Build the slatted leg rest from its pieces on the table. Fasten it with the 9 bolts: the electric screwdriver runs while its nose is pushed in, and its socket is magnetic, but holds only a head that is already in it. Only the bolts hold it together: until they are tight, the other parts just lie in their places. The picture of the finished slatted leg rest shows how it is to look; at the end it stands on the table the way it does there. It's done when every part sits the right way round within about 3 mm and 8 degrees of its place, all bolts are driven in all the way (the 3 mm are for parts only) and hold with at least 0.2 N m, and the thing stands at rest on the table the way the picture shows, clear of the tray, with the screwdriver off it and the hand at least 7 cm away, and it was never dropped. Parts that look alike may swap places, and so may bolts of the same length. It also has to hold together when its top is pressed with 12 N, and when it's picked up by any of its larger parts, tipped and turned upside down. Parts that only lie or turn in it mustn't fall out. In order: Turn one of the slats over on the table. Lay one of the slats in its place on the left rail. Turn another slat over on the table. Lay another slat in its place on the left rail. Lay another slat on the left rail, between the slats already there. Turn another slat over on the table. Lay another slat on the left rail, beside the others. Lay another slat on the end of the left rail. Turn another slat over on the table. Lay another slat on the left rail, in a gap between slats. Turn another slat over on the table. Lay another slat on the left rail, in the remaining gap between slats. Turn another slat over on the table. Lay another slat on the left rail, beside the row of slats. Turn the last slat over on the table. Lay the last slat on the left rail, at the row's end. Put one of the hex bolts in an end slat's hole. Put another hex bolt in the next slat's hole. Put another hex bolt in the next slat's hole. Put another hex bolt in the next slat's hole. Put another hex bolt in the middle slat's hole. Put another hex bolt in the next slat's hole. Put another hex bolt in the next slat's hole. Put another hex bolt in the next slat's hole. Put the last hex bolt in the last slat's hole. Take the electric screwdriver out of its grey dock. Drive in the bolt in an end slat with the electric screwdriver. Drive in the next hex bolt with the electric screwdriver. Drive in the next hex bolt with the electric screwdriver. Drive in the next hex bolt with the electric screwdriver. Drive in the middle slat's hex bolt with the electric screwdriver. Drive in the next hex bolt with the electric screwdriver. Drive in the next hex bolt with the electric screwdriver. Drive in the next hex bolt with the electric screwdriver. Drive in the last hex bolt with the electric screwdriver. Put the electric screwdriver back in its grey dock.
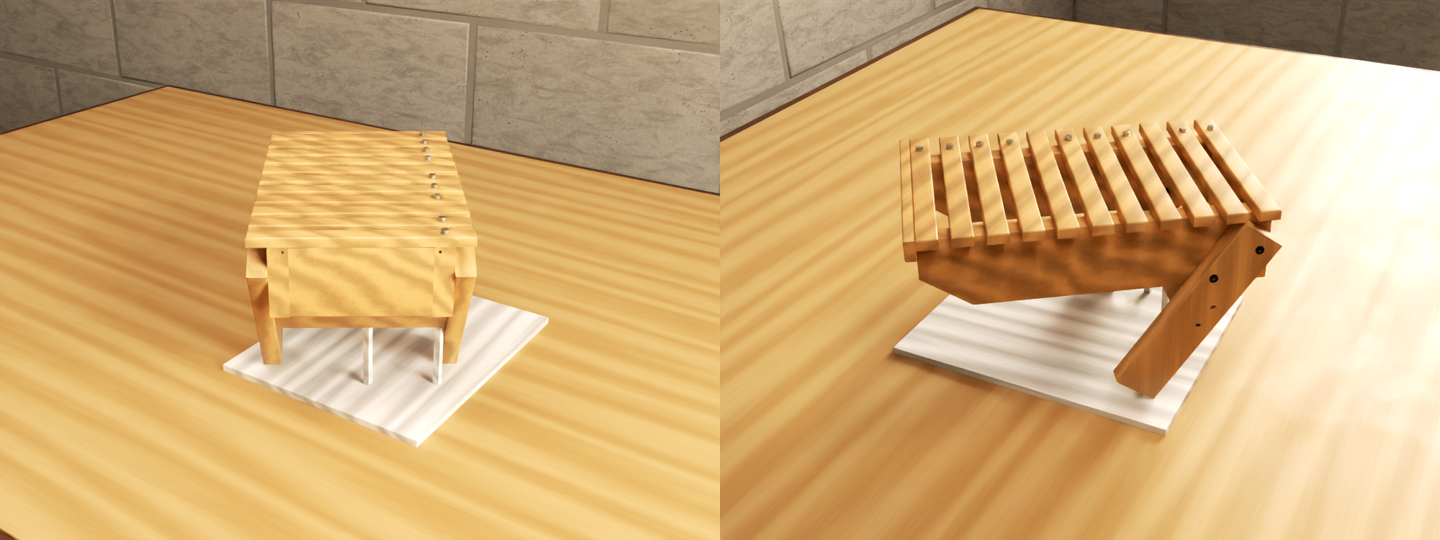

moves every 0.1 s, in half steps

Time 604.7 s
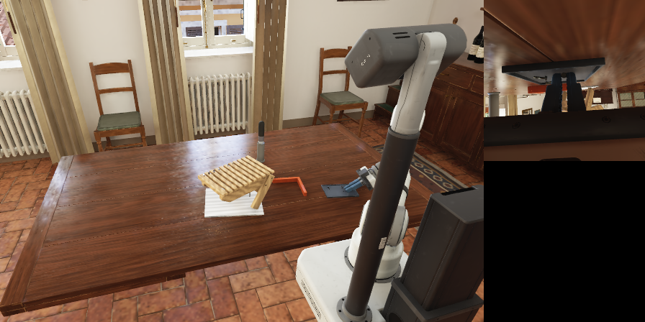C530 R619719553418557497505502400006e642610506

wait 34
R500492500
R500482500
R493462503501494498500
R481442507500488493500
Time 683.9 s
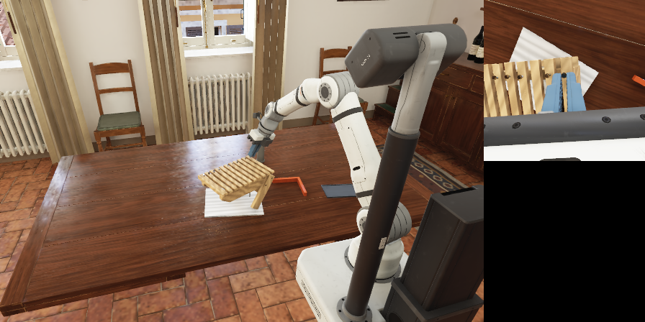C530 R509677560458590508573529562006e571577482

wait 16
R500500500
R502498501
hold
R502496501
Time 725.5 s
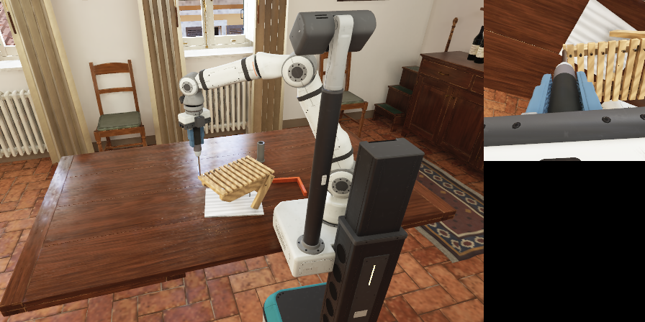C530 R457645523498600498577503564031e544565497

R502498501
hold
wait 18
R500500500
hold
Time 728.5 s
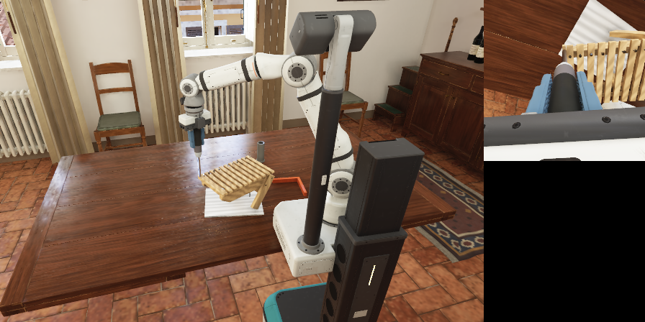C530 R457646524498600498577503564031e544565497

R500500500
hold
R500502500
hold
R500500500
hold
hold
hold
R500498500
hold
hold
hold
hold
hold
hold
hold
hold
hold
R500500500
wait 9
R500498500
hold
hold
R501500498
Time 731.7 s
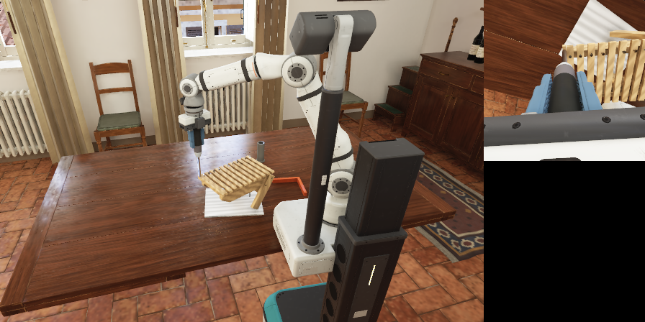C530 R457646524498600498577503564031e544565497

hold
hold
hold
hold
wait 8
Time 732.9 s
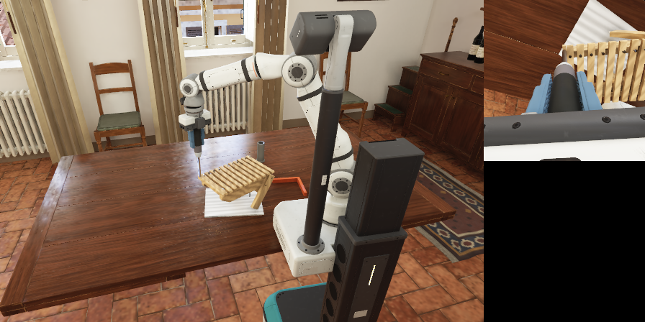C530 R457646524498600498577503564031e544565497

hold
hold
hold
hold
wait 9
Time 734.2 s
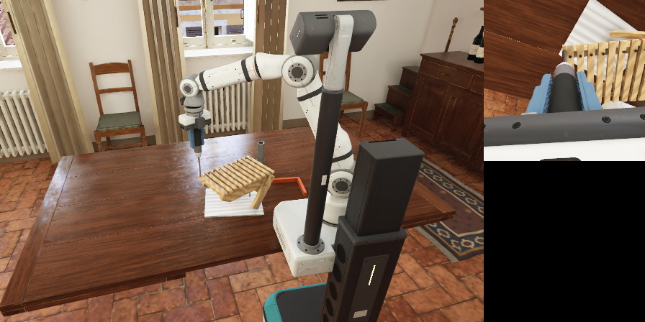C530 R457646524498600498577503564031e544565497

hold
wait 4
R500494500
R500486500
R506478499
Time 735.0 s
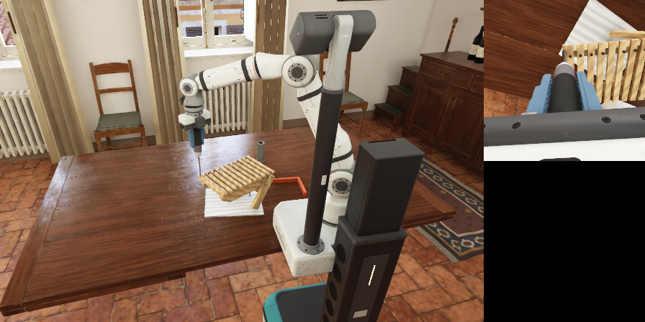C530 R457645524498600498577503564031e544565497

R516478498
R519484501
R514490500
R510494500
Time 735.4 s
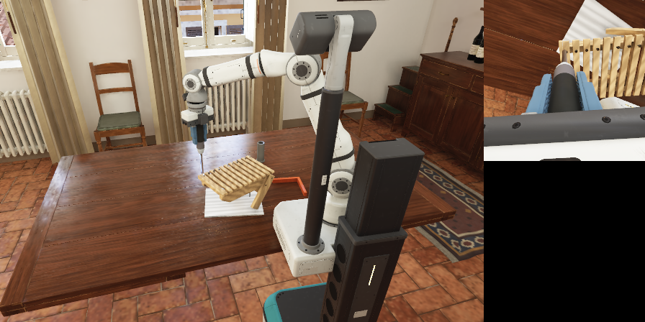C530 R460642524498600498577503564031e548563496

hold
R503498499
R502500501
hold
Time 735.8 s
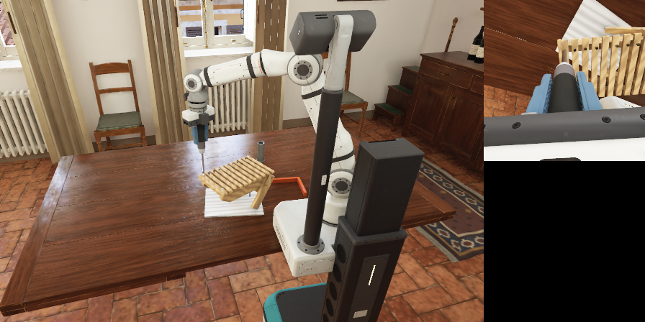C530 R461642523498600498577503564031e548563496

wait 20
R501500498
hold
hold
R502500501
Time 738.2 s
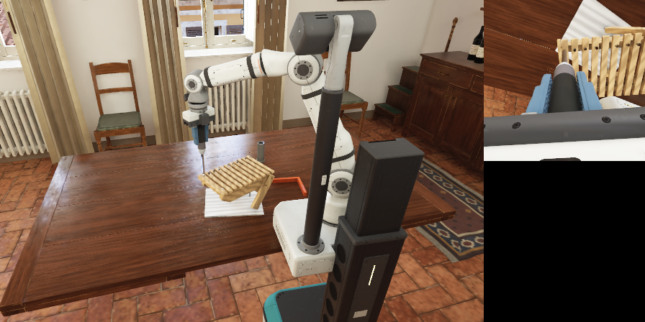C530 R461642523498600498577503564031e548563496

hold
R501500498
R501500498
hold
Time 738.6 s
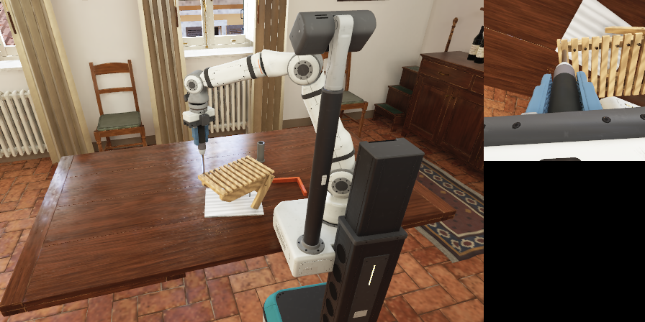C530 R461643523498600498577503564031e548563496

R500500500
R500500500
R501500498
R503500499
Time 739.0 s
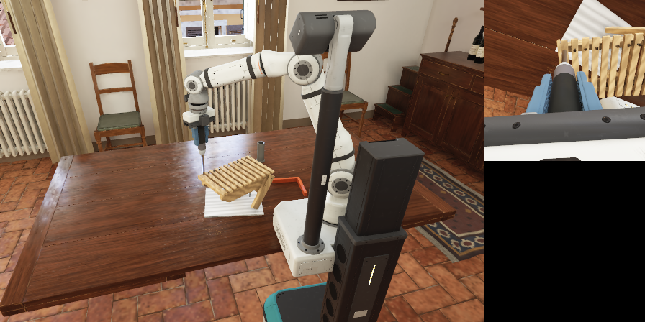C530 R461643523498600498577503564031e548563496

R501500498
R500502500
hold
hold
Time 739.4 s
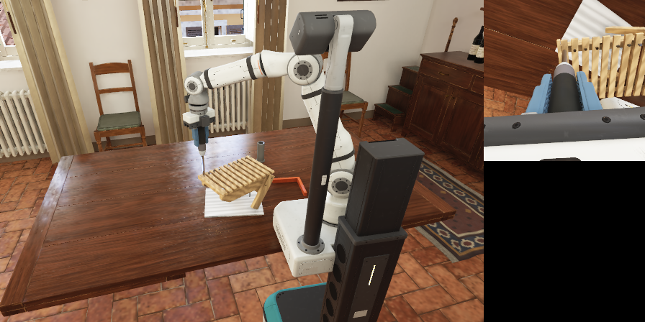C530 R461644523498600498577503564031e548563496

R503500499
hold
R501500498
R500500500
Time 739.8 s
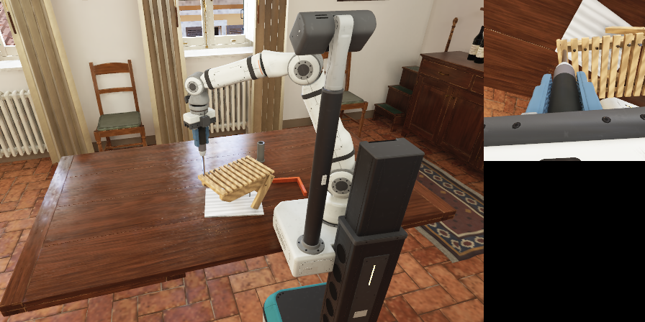C530 R462644523498600498577503564031e548563496

R500502500
hold
R500500500
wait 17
R501498498
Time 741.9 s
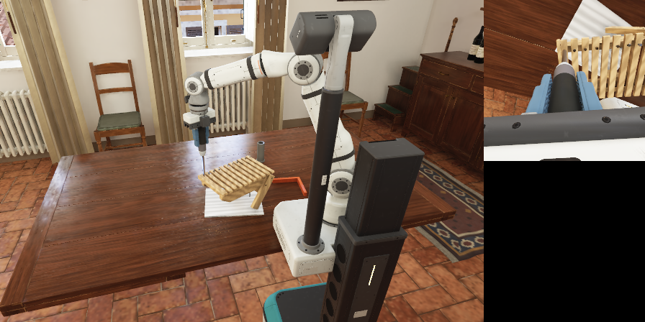C530 R462644523498600498577503564031e548563496

hold
R498496499
R498494499
hold
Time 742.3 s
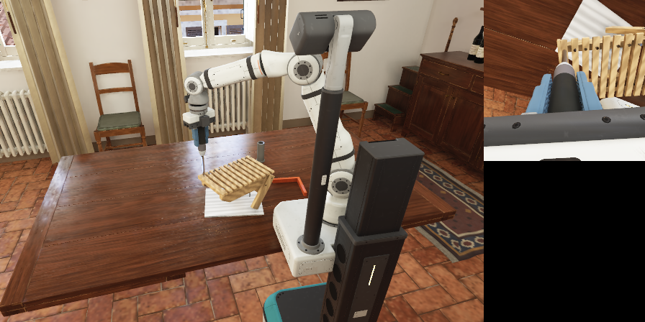C530 R461644523498600498577503564031e548563496

R500496500
R500496500
hold
hold
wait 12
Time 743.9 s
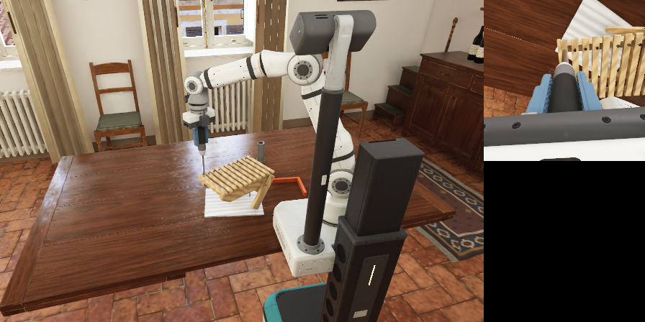C530 R461644523498600498577503564031e548563496

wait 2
R500500500
hold
R500500500
R502500501
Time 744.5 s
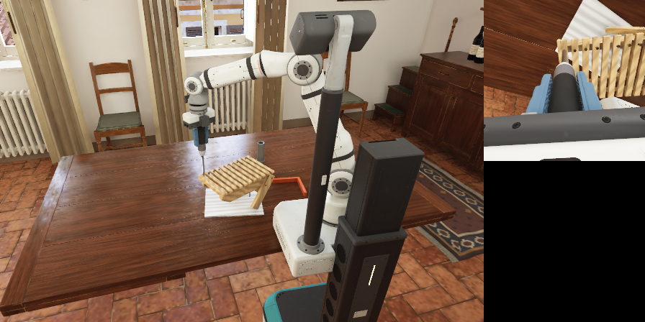C530 R461644523498600498577503564031e548563496

hold
R500500500
R500500500
hold
R500500500
hold
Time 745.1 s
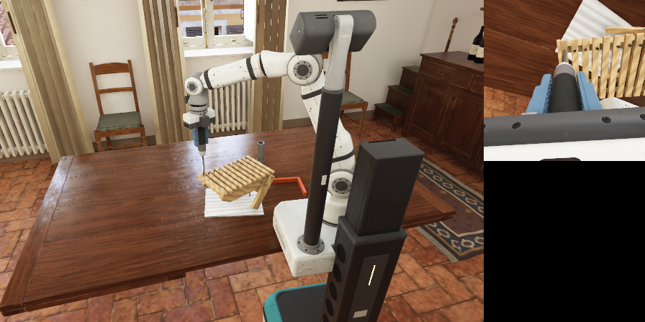C530 R461644523498600498577503564031e548563496

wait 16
R500502500
R500504500
hold
R500506500
R500506500
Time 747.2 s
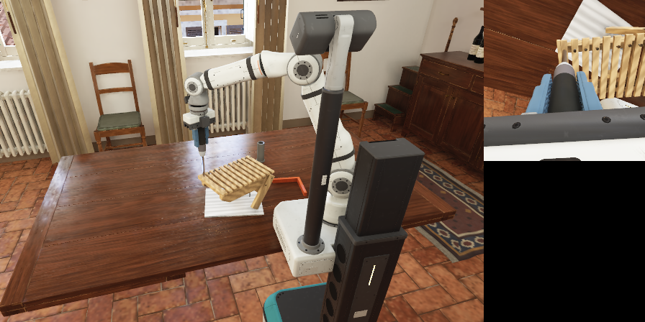C530 R461645523498600498577503564031e548563496

R500506500
R500506500
R500508500
hold
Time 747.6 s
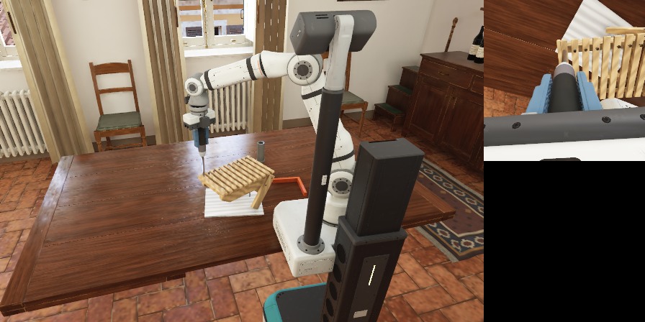C530 R461645523498600498577503564031e548563496

hold
hold
R500508500
hold
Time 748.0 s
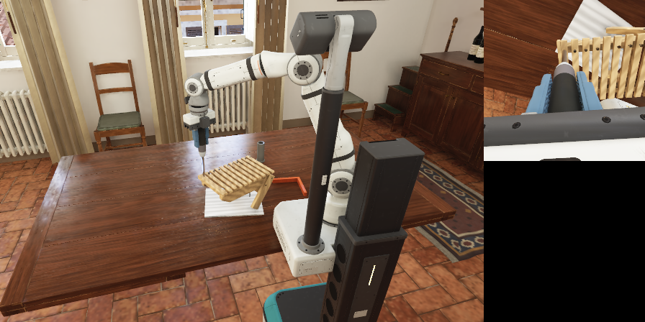C530 R461645523498600498577503564031e548563496

hold
hold
hold
hold
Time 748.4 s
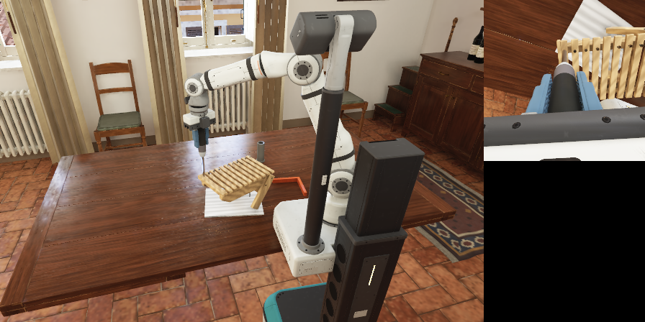C530 R461645523498600498577503564031e548563496

R500508500
hold
hold
hold
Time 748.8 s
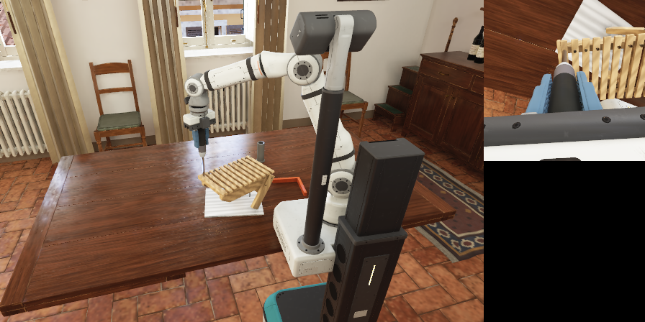C530 R461646523498600498577503564031e548563496

hold
R500508500
hold
hold
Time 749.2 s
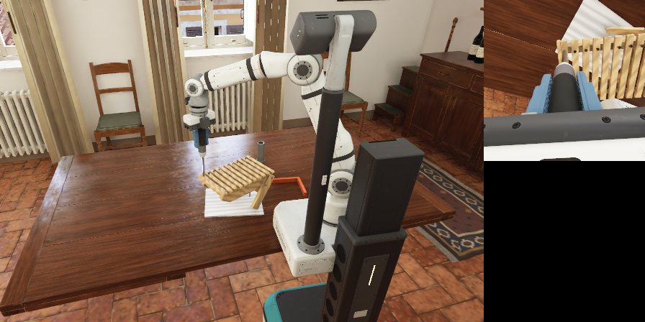C530 R461646523498600498577503564031e548563496

hold
hold
hold
R500508500
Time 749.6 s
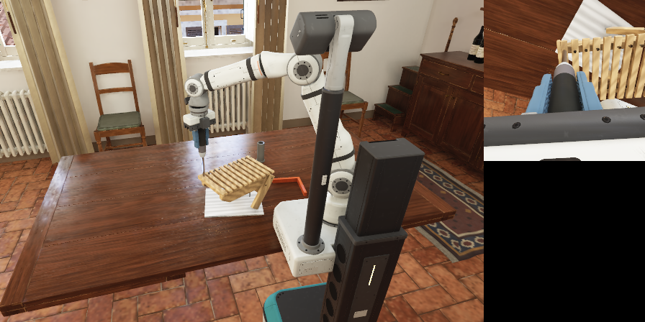C530 R461646523498600498577503564031e548563496

hold
hold
hold
R500508500
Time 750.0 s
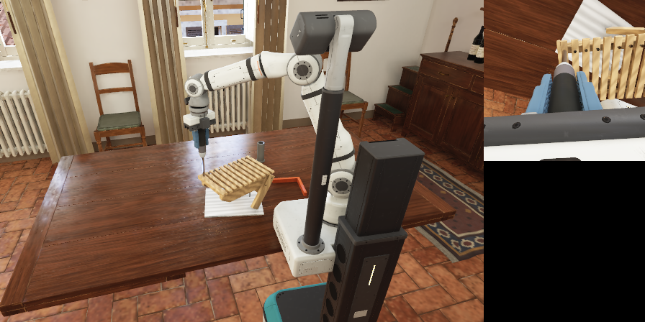C530 R461646523498600498577503564031e548563496

hold
hold
hold
hold
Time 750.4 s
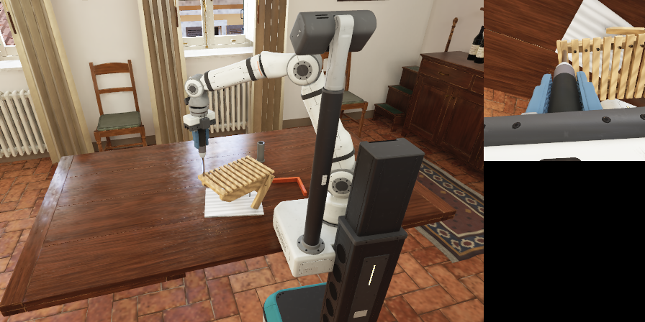C530 R461646523498600498577503564031e548563496

R500508500
hold
hold
hold
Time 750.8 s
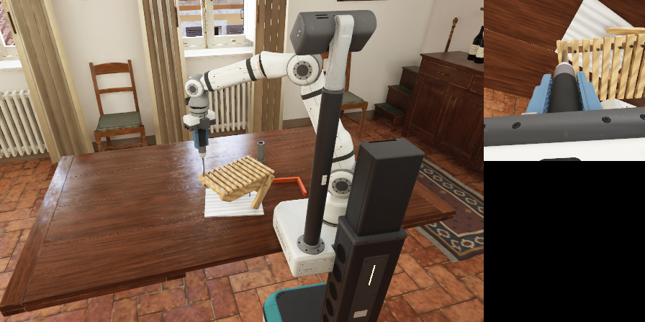C530 R461646523498600498577503564031e548563496

hold
R500508500
hold
hold
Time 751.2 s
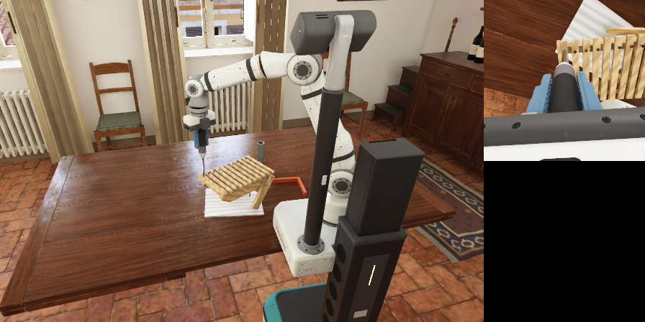C530 R461646523498600498577503564031e548563496

hold
hold
R500508500
hold
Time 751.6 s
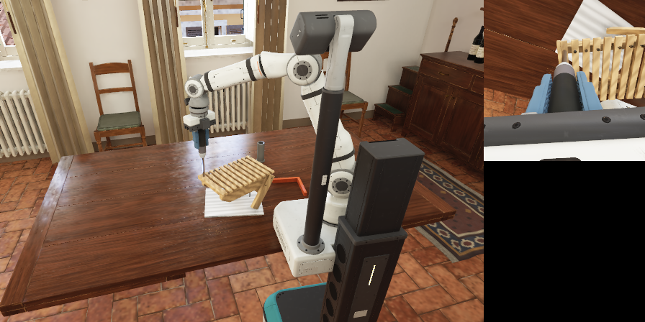C530 R461647523498600498577503564031e548563496

hold
hold
hold
hold
